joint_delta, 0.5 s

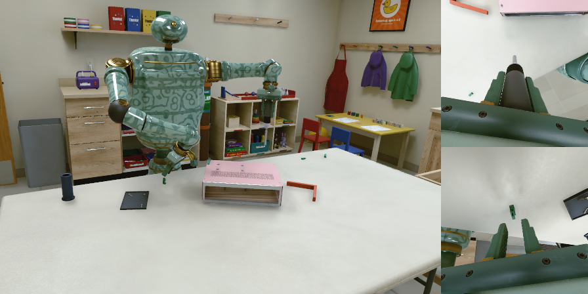R joints 73 15 -102 87 -136 122 -8, 346 -112 59, -39 -35 -85, 67 -74 0, 25. L joints 111 77 -99 118 132 -113 33, 397 371 295, 1 -1 -100, -71 -70 0, 33. Torso joints 346. Base. Camera 1627 -563 600, -83 47 -30, 48 88 4

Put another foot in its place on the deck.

R473491489463491468493493 L501500501501502499501467 B500500500
